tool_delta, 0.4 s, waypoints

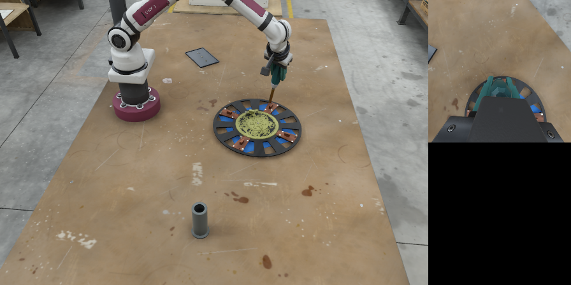R 223 654 1027, 17 87 47, 79 16 -59, 28. Camera 1563, 0 69 72, 100 0 0

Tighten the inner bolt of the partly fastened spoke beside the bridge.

R479524494517518507472
